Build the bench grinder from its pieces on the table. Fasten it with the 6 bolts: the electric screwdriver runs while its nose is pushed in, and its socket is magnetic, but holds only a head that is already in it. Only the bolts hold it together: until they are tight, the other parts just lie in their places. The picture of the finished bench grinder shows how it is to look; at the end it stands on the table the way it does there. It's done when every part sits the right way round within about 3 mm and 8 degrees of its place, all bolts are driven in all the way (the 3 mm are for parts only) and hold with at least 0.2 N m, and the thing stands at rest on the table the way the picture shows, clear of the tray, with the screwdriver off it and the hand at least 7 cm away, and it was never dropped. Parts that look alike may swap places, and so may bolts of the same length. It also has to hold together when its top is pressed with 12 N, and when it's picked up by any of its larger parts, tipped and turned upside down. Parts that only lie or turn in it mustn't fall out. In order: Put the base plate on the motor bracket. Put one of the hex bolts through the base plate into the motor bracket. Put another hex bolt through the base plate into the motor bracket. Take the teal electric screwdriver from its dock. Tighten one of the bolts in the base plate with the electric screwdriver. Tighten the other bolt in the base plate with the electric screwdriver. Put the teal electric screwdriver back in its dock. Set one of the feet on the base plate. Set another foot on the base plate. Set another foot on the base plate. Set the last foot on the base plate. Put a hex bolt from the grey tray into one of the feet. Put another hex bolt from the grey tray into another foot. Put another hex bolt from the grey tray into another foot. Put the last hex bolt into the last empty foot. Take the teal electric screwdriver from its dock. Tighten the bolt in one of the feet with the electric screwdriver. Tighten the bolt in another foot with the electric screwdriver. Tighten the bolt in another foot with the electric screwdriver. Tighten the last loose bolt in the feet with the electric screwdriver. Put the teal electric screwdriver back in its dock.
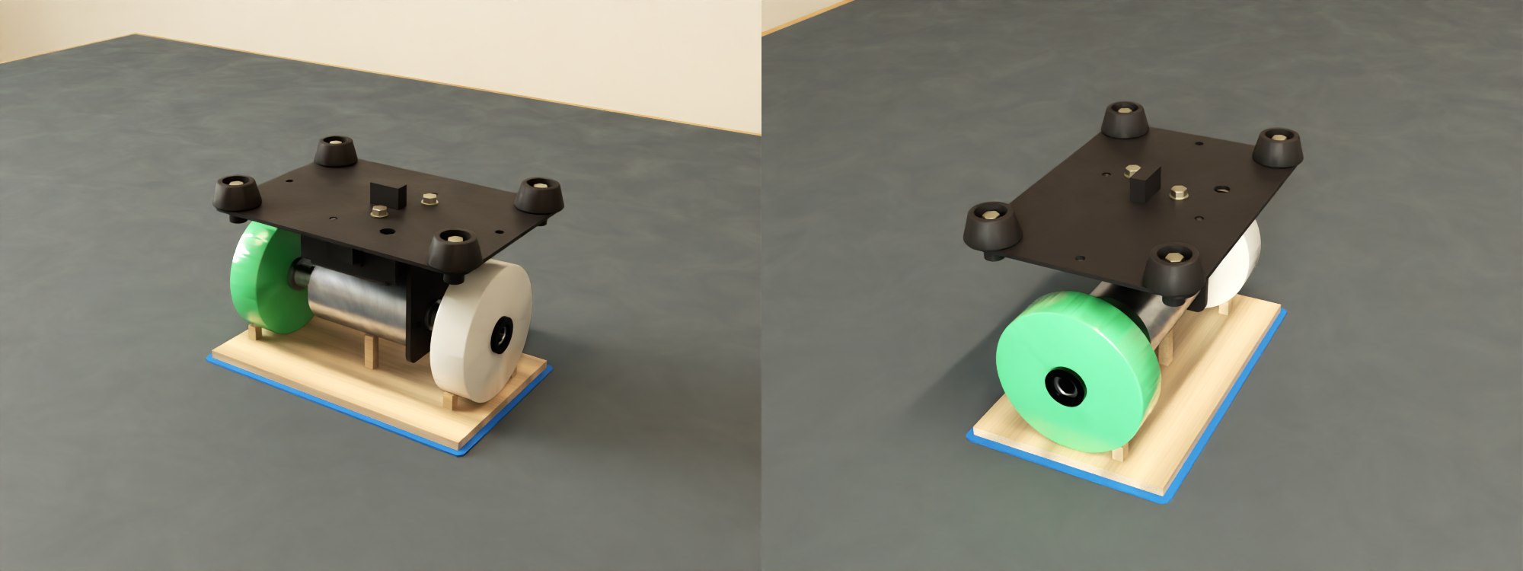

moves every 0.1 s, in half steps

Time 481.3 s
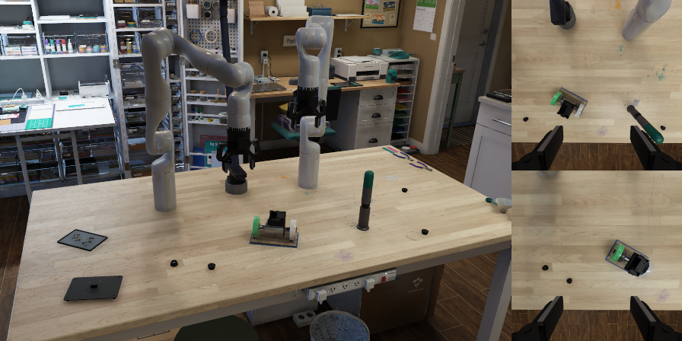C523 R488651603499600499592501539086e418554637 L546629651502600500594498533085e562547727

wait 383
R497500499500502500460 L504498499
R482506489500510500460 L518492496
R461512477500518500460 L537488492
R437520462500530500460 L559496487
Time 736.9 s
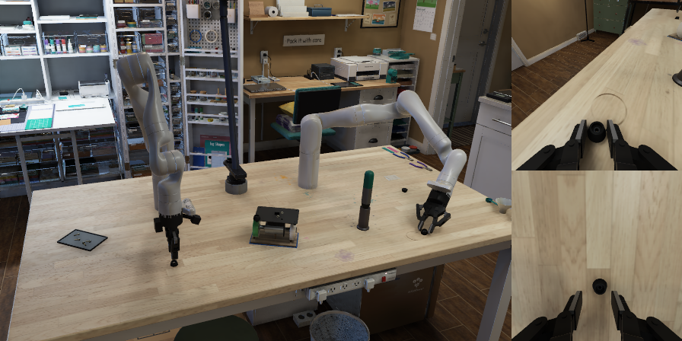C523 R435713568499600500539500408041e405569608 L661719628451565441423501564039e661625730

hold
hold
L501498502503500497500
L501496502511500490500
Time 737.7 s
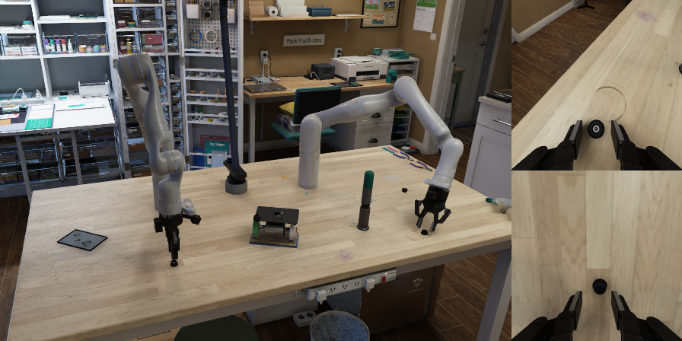C523 R435713568499600500539500408041e405569608 L661718628464583457423500564040e654607718

L500490500542500467500
L499490496542500467500
L501492497542500467500
L496492495538500469500
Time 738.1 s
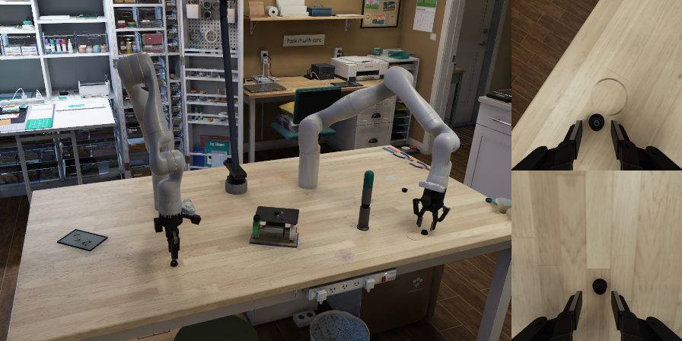C523 R435713568499600500539500408041e405569608 L661715628487598487423498564040e638592696

L499492496534500474500
L497494499525500481500
L499498498515500489500
L500500500506500494500
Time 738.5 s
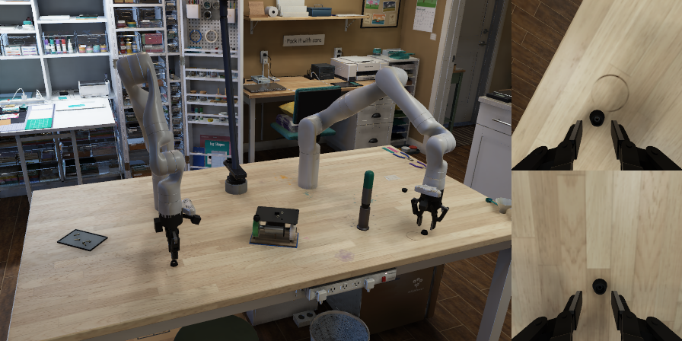C523 R435713568499600500539500408041e405569608 L661714628498600501423498563040e627589682

hold
hold
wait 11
L500504500
L500516500
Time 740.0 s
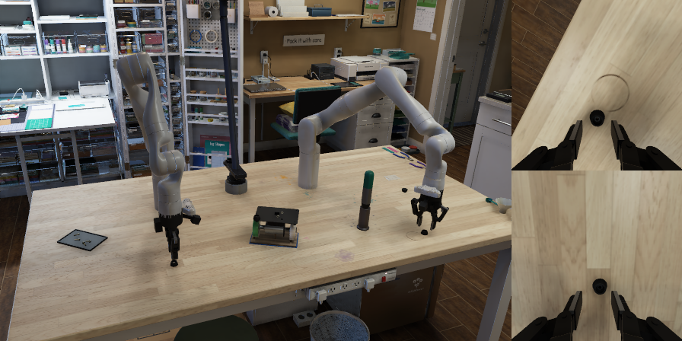C523 R435713568499600500539500408041e405569608 L661714627499600501423498564040e626589681

L499528503
L499530503
L500522500
hold
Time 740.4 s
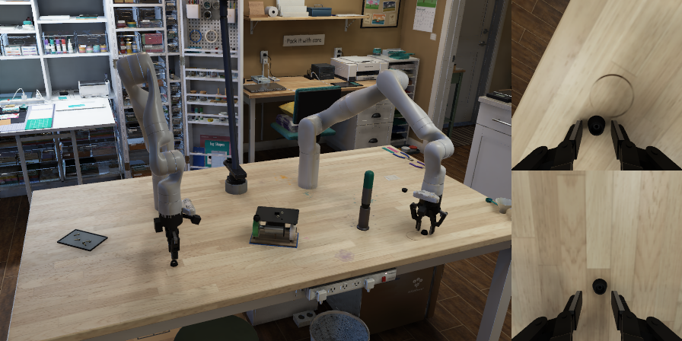C523 R435713568499600500539500408041e405569608 L661720628499600501423498564040e628591680

L500504500
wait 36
L500500500500500500460
hold
hold
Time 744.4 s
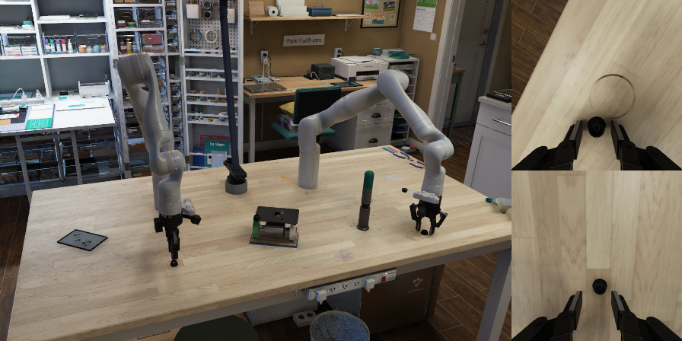C523 R435713568499600500539500408041e405569608 L661720628499600501423498564039e628591680

hold
hold
hold
hold
L494488500500502500500
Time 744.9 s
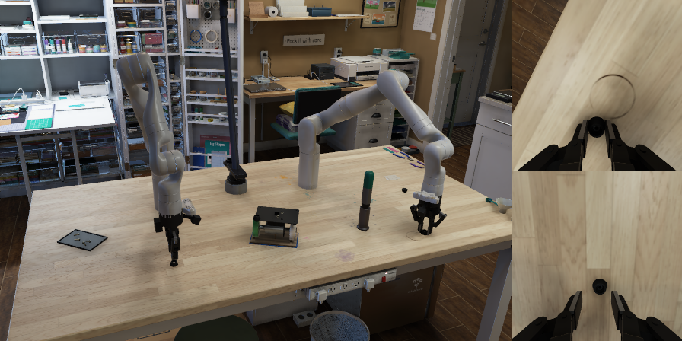C523 R435713568499600500539500408041e405569608 L661720628499600501423498564023e628591680

L480472498500504500500
L463452495500506500500
L441444492500510500500
L423448483500512500500
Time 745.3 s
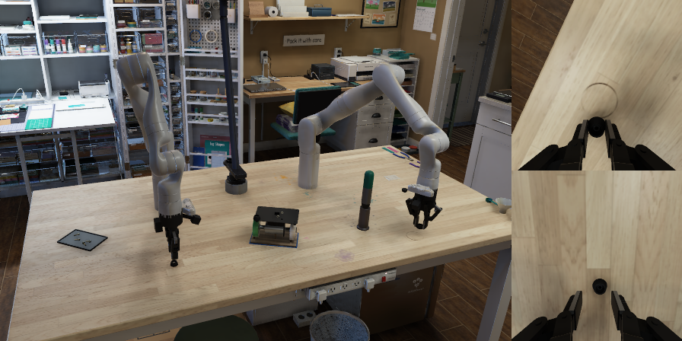C523 R435713568499600500539500408041e405569608 L653712627499600501426499567023e623585682

L410460468502512499500
L407474455503510501500
L410480443501510502500
L414480437500510500500
